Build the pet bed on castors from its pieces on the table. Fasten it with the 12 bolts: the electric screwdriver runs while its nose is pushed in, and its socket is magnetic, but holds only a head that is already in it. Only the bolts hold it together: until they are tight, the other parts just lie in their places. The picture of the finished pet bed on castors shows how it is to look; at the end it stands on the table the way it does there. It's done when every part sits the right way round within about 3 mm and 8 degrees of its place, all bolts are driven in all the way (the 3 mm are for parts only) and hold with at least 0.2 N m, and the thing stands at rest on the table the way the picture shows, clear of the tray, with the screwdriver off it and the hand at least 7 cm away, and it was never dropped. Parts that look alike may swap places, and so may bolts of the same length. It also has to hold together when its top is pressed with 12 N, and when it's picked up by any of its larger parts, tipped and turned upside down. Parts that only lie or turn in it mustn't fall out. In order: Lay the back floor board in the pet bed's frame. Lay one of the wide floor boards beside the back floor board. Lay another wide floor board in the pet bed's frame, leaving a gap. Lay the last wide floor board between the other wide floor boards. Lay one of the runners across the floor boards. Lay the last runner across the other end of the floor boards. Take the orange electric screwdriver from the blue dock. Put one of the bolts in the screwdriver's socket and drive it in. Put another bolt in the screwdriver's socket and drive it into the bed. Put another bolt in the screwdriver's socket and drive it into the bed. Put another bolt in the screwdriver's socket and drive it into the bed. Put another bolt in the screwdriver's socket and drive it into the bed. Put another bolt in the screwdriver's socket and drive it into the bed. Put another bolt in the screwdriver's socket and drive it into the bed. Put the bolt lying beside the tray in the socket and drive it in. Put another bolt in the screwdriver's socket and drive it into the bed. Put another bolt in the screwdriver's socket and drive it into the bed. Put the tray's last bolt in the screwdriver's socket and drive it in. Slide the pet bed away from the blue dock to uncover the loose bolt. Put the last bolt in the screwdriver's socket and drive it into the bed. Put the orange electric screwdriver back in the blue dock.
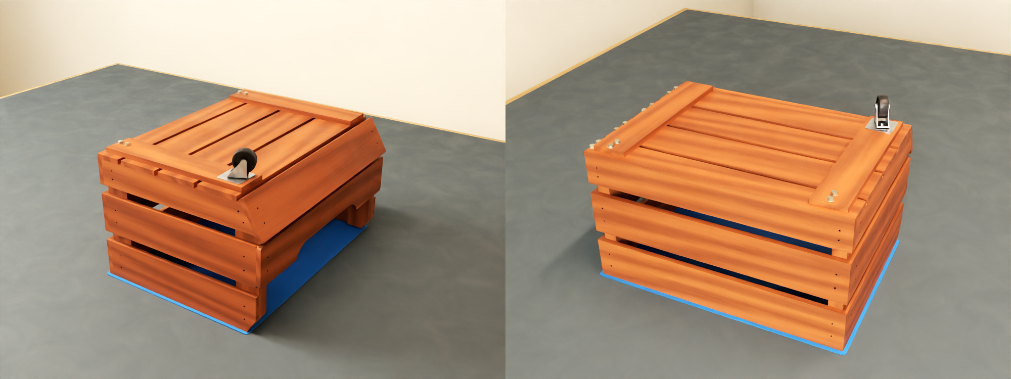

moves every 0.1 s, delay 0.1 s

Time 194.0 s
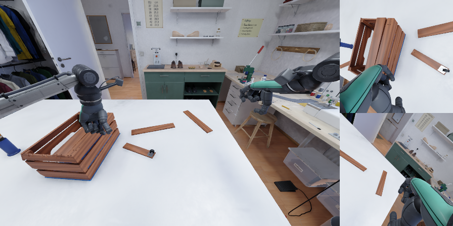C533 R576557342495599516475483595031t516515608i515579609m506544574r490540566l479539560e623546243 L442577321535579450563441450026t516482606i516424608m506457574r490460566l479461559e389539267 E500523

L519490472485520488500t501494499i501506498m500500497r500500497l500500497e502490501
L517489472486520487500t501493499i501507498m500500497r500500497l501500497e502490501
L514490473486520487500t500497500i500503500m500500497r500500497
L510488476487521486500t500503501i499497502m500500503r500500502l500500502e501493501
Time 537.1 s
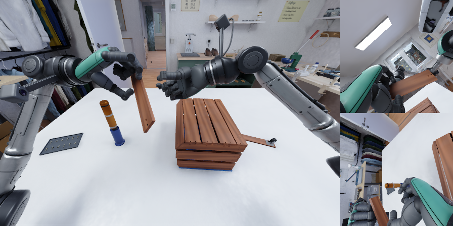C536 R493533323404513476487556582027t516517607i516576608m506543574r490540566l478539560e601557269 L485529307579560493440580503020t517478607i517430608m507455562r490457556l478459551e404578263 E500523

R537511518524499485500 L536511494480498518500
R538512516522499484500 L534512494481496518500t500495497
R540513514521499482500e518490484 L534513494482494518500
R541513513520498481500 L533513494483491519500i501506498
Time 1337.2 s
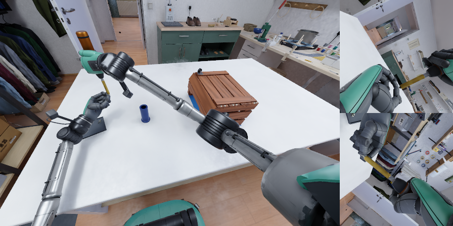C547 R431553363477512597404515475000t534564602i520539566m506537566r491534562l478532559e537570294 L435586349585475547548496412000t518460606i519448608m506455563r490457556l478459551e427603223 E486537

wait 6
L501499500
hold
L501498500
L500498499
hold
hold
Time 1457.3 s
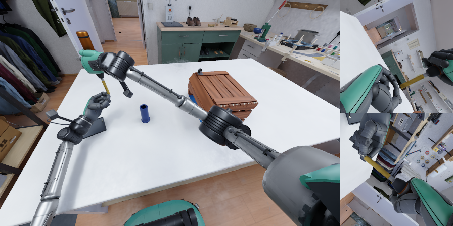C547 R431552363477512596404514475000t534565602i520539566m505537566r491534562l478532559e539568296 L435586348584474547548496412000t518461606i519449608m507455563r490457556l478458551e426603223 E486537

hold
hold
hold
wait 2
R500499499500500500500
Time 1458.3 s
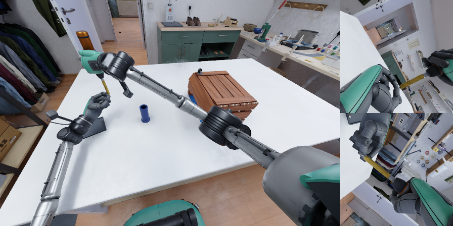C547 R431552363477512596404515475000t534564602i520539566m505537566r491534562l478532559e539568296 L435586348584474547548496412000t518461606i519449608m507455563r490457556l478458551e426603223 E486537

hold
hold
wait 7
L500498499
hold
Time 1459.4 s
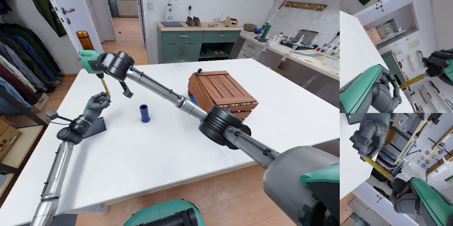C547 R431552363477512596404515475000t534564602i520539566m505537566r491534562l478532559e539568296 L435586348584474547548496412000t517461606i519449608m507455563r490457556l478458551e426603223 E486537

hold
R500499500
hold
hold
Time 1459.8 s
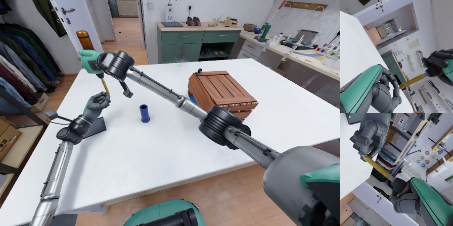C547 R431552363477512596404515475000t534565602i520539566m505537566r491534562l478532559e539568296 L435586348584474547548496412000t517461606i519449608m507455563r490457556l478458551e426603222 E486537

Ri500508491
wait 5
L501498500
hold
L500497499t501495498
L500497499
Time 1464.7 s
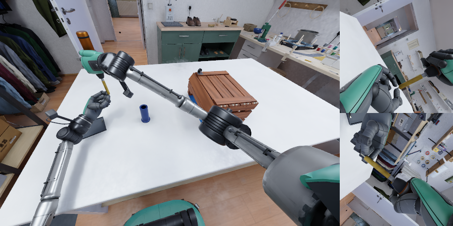C547 R431553363477512596404515475000t534565602i520539566m505538566r491534562l478532559e539568296 L435586348585476547548497412000t518464606i519442608m507457571r490459563l479460557e426603222 E486537

Rr498510493 L500507499500500503500r500500502l500500502
L499506500501500504500m500500502
L499505500r500501501
Ll500501500
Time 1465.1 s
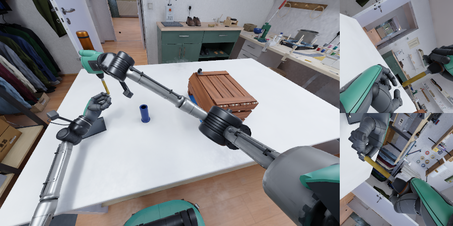C547 R431552363477512596404515475000t534565602i520539566m505538566r490534562l478532559e539568296 L435588348586480547548500412001t518465607i519441608m506457573r490459565l479460559e426603223 E486537

Rr499510493 L501500500500500501500
hold
hold
hold
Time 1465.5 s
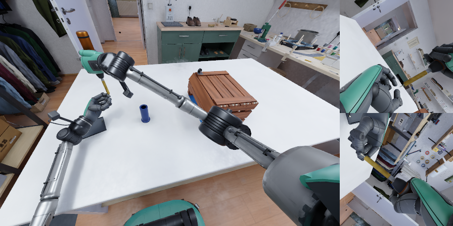C547 R431552363477512596404515475000t534565602i520539566m505538566r490534562l478532559e539568296 L435589348586481547548500412001t518465607i519441608m507457574r490460566l478461559e426603223 E486537

hold
hold
hold
L500500499
hold
hold
hold
hold
hold
hold
Rr499510493
hold
hold
hold
hold
Ri500507490
hold
hold
hold
hold
hold
hold
hold
hold
hold
Rl499507489
hold
hold
hold
Rl500508489
hold
hold
Rl500508489
hold
hold
hold
Rl501508488
Ri501508491
hold
hold
hold
hold
hold
hold
hold
hold
hold
Rl500508489
Ri500508491
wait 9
R500497499 L500500499
R501493499 L500501498500501501500
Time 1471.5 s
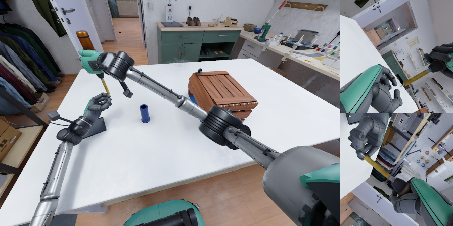C547 R431552363477512596404515475000t534565602i520539566m505538566r491534562l478532559e539568296 L435589348586481547548500412001t518465607i519441608m507457574r490460566l478461559e426603223 E486537

R506486499 L499501491502504506500
R514479499i501507490 L497498482504508512500
R524471499499499500500 L495492472506512519500
R532467499499498500500r499510492 L494487464507516524500
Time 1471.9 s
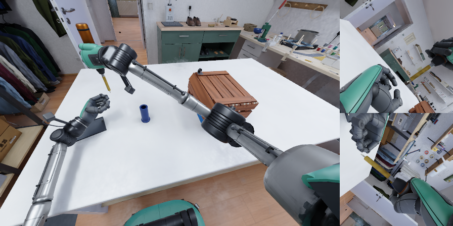C547 R437545363476512596404514474000t534564602i520539566m505537566r491534562l478532559e543566298 L435589341593493537538511408001t518465607i519441608m507457574r490460566l478461559e421601220 E486537

R536464498 L493487464508519527500
R537464498499498499500 L492490469509520528500
R537464499 L489496479509520529500
R538464499499498500500 L487503488509520529500
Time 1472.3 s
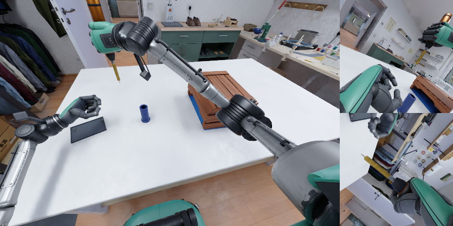C547 R451530362473512596405515472000t534564602i520539566m505537566r491534561l478532559e555560301 L431587328595528513504531405001t518465607i519441608m507457574r490460566l478461559e407595219 E486537

R538465499 L486507494508520529500
R538465499500498500500 L486509497508519529500
R538463499 L486511501509519528500
R538463499499499500500i500508491 L485515505508519527500
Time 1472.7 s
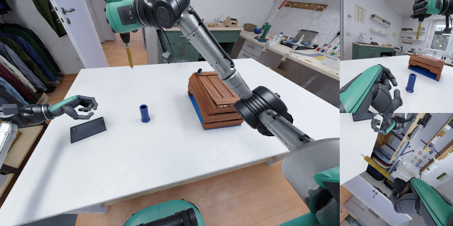C547 R467516361471512595406515469000t534564602i520539566m505537566r491534561l478532559e566554302 L425592326577564494464536414001t518465607i519441608m507457574r490460566l478461559e399585230 E486537

R539467499499499500500r498510493 L484520513508517527500
R542474499499498499500 L483525522508516526500
R546482499499498500500 L484529528507516524500
R549490499499498500500r499510493 L484530529507515524500
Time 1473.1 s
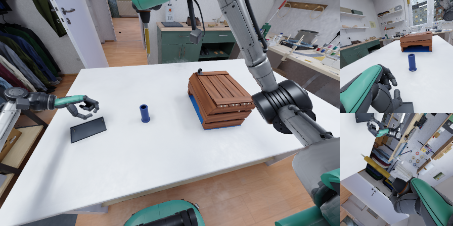C547 R484505361468512594407515467000t534565602i520539566m505537566r490534562l478532559e578549301 L417604334547587487433525430001t518465607i519441608m507457574r490460566l478461559e399575246 E486537

R551495499499498500500 L487528525506513521500
R553495499499498500500 L490524518505510516500
R553496499499497500500 L494518510503506509500
R552497499 L497511504502502504500
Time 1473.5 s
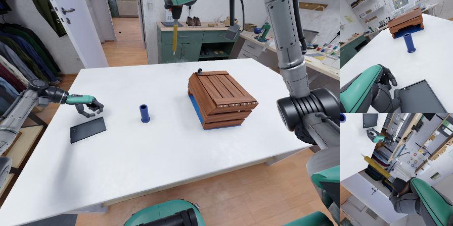C547 R505503360465512593408514463000t534565602i520539566m505537566r491534562l478532559e592551293 L411614341524596487419513443001t518465607i519441608m507457574r490460566l478461559e405566259 E486537

R551497499499498499500 L499505502
R552497498499498499500
R553498499499498500500
R553499499499498500500
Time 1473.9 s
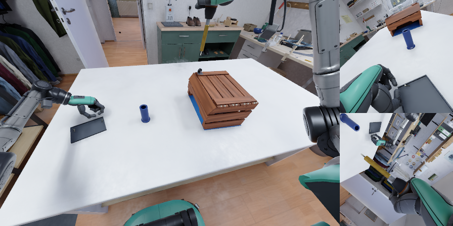C547 R526502359461512592409514460000t534565602i520539566m505537566r491534562l478532559e603552284 L411616342523597488419512443001t518465607i519441608m507457574r490460566l478461559e405565259 E486537

R551503499499498500500
R548508500499498499500
R545518500499498499500
R543526500499498500500
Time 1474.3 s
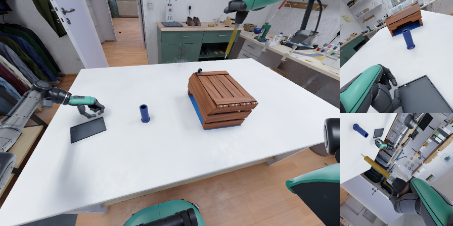C547 R546506358458511590411515457000t534565602i520539566m505537566r491534562l478532559e610555275 L411616342523597488419512443001t518465607i519441608m507457574r490460566l478461559e405566259 E486537

R541532499
R540533500498499499500l499507489
R539533500498498499500
R539533499
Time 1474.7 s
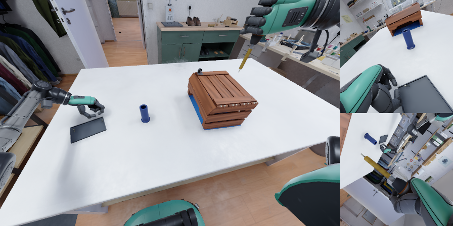C547 R563519358455511589412515454000t534565602i520539566m505537566r491534562l478532559e611564268 L411616342523597488419512443001t518465607i519441608m507457574r490460566l478461559e405566259 E486537

R539534499499499500500l500507489
R540533499499499499500
R540533499498498499500
R539532499l501507489
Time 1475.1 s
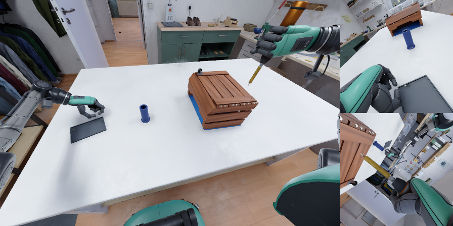C547 R579533357453511588413515452000t534565602i520539566m505537566r491534562l478532559e609571264 L411616342523597488419512443001t518465607i519441608m507457574r490460566l478461559e405566259 E486537

R533529499498499500500
R524524500
R513517500499500499500
R505510500499500499500
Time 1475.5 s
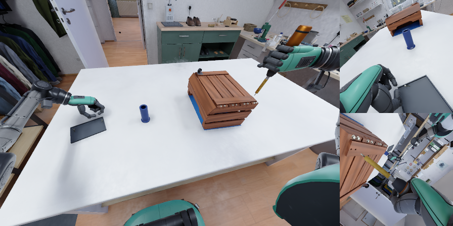C547 R589543357452511587414514451000t534565602i520539566m505537566r491534562l478532559e609573262 L411616342523597488419512443001t518465607i519441608m507457574r490460566l478461559e405566259 E486537

hold
R500501499
Rr499510493
hold
hold
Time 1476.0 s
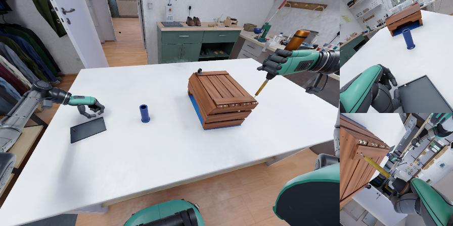C547 R590544357452512587414514451000t534564602i520539566m505537566r491534562l478532559e609573261 L411616342523597488419512443001t518465607i519441608m507457574r490460566l478461559e405566259 E486537

hold
Ri501507490
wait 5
Ri501508491
hold
hold
hold
hold
Ri500508491
hold
hold
hold
Rl501508489
hold
hold
hold
hold
R500499500l501507489
R500500501l500507489
R501500502
R501501501
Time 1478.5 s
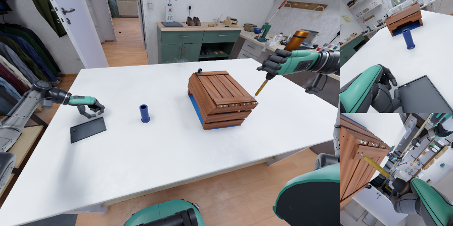C547 R590544358452512587414514451000t534565602i520539566m505537566r491534562l478532559e609573262 L411616342523597488419512443001t518465607i519441608m507457574r490460566l478461559e405566259 E486537

R501502501
R500503500
R500502499
R500501499
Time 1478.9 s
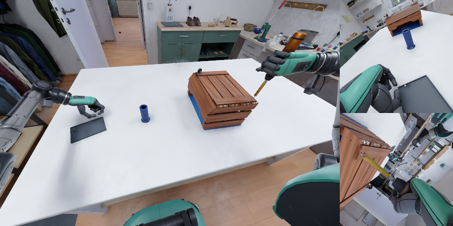C547 R590546358452511587414514451000t534565602i520539566m505537566r491534562l478532559e608573262 L411616342523597488419512443001t518465607i519441608m507457574r490460566l478461559e405566259 E486537

R500501499e502499497
hold
hold
hold
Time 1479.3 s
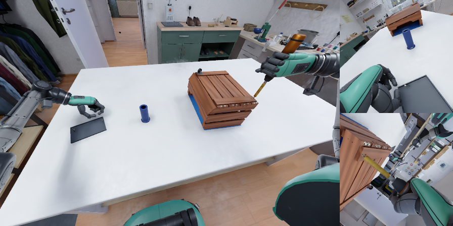C547 R590546358452512587414514451000t534565602i520539566m505537566r490534562l478532559e609573261 L411616342523597488419512443001t518465607i519441608m507457574r490460566l478461559e405566259 E486537

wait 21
Rr498510493
hold
hold
hold
L500500499
Rr499510493 L502501498500502500500
R500500500 L504503495500505500500
R500501500 L507504493500508500500
R500502499 L509506491500509500500
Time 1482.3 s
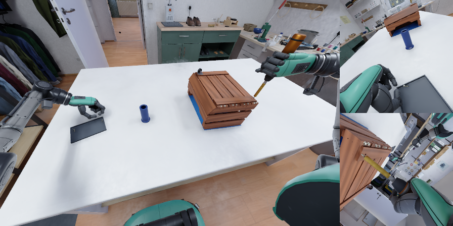C547 R590547358452512587414514451000t534565602i520539566m505537566r490534562l478532559e609573261 L412617341522597487416512447001t518465607i519441608m507457574r490460566l478461559e406566259 E486537

R499502500 L509506491500510500500
R499501500 L508506491500510500500
R499501501 L506505494500507500500
L503505497
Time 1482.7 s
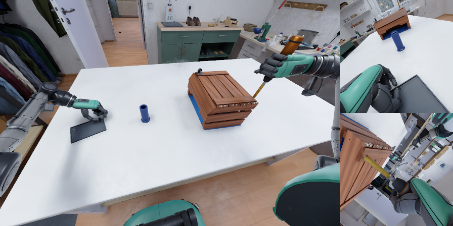C547 R590548358452512587414514451000t534565602i520539566m505537566r490534562l478532559e608574261 L416619337520597484410512459001t518465607i519441608m507457574r490460566l478461559e408567260 E486537

R500502501 L501505498500501500500
Ri501507490 L500504499
R500503501l501507489 L499503500
R499503501r499510493 L497501500
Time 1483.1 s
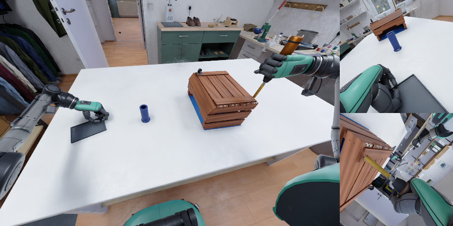C547 R590548359452513587414514451000t534564602i520539566m505537566r490534562l478532559e609574261 L416621337520597484409512460001t518465607i519441608m507457574r490460566l478461559e408567261 E486537

L496500499
R500503500 L496501498
R500503500 L497501498
R500503501 L497500499t500501500
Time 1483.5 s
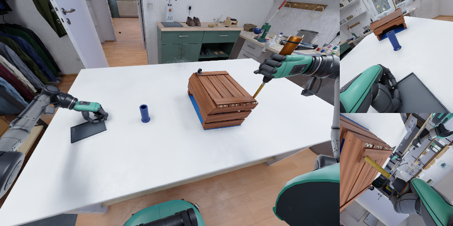C547 R590548359452513587414514451000t534564602i520539566m505537566r491534562l478532559e609574261 L415622336520597484409512460000t518464606i519441608m507457574r490460566l478461559e408567261 E486537

R500504501 L498500499
hold
R500504501
hold
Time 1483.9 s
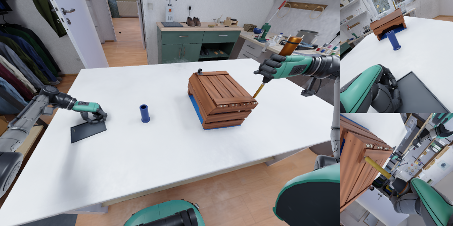C547 R590549359452513587414514451000t534564602i520539566m505537566r491534562l478532559e609574261 L414622336520597484409512460001t518465606i519441608m507457574r490460566l478461559e408567260 E486537

R500504501i500508491
Rm499510493
hold
R500504501 Lt500501500
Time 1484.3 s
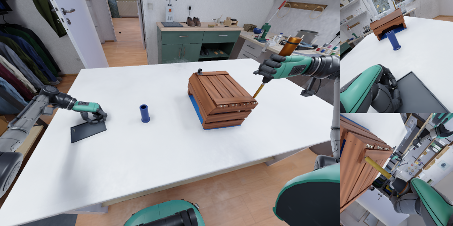C547 R590549359452513587414514451000t534564602i520539566m505537566r491534562l478532559e608574261 L414622336520597484409512460001t517465606i519441608m507457574r490460566l478461559e408567260 E486537

hold
R499505501l500510488
Rm500510493
R500505501 Lt500501501
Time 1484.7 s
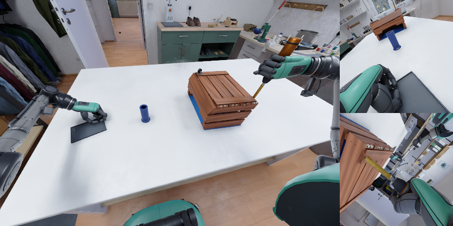C547 R590549359452513587414514451000t534564602i520539566m505537566r491534562l478532559e608574261 L414622336520597484409512460001t517465606i519441608m507457574r490460566l478461559e408567260 E486537

hold
hold
Ri501508491
R500505501
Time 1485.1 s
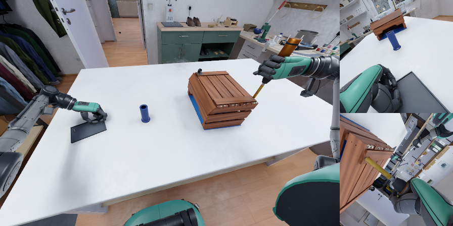C547 R590549359452513587414514451000t534565602i520539566m505537566r491534562l478532559e608574261 L414621336520597484409512460001t517465606i519441608m507457574r490460566l478461559e408567260 E486537

Rl499509488
R500505501
R500505501
R500506501m500510493
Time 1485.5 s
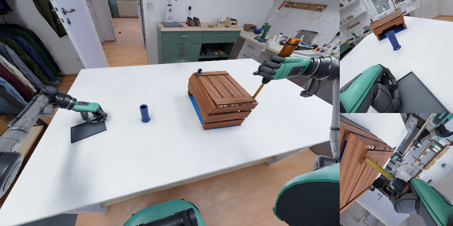C547 R590550359452513587414514451000t534564602i520539566m505537566r491534562l478532559e608574261 L414621336520597484409512460002t517465606i519441608m507457574r490460566l478461559e408567261 E486537

hold
hold
Lt500500501
Lt500500501
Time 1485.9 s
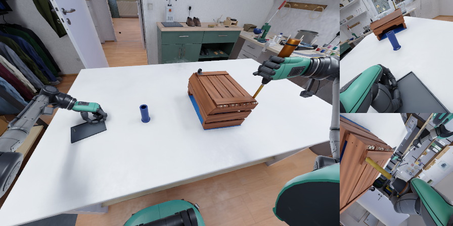C547 R590550359452513587414514451000t534564602i520539566m505537566r491534562l478532559e608574261 L414621336520597484409512460002t517465606i519441608m507457574r490460566l478461559e408567261 E486537

Lt501500500
Lt500500499
hold
hold
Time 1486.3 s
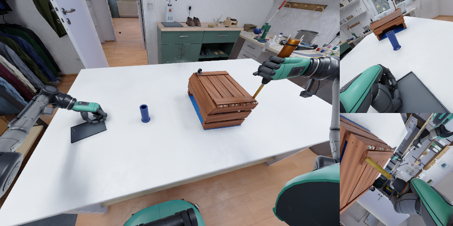C547 R590550359452513587414514451000t534564602i520539566m505537566r491534562l478532559e608574261 L414622336520597484409512460001t518465606i519441608m507457574r490460566l478461559e408567260 E486537

hold
hold
Rl500510488
hold
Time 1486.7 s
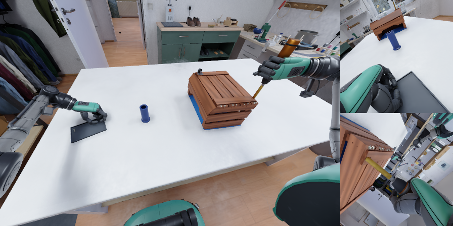C547 R590550359452513587414514451000t534564602i520539566m505537566r491534562l478532559e608574261 L414622336520597484409512460001t518465606i519441608m507457574r490460566l478461559e408567260 E486537

hold
hold
R499504502
hold
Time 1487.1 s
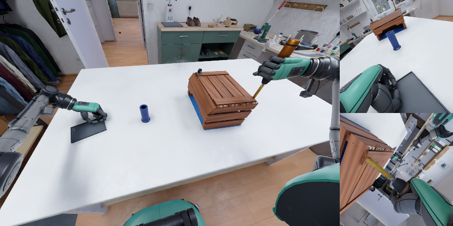C547 R590550359452513587414514451000t534565602i520539566m505538566r491534562l478532559e608574261 L414622336520597484409512460001t518465606i519441608m507457574r490460566l478461559e408567260 E486537

hold
R500504501
R500505501
hold
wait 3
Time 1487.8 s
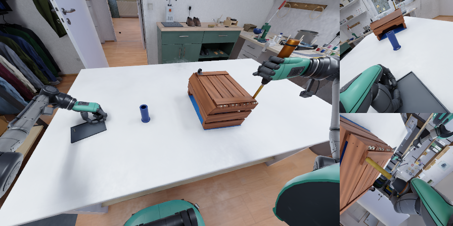C547 R590550359452513587414514451000t534565602i520539566m505537566r491534562l478532559e608574261 L414622336520597484409512460001t518465606i519441608m507457574r490460566l478461559e408567260 E486537

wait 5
Rr500510492
hold
hold
hold
Rm500510493r499510493
hold
L501501501t500496500i500504500
Li500505500
hold
Rr498510493 Lt500498501i501505500
